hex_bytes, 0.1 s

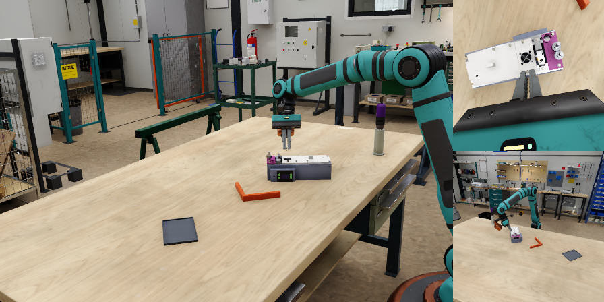R 210 496 1602, -4 89 -46, -100 0 9, 6. Base. Camera 1361, -1 30 95, 100 5 0

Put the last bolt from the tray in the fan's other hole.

7FA80080F80280B806FF7800800800
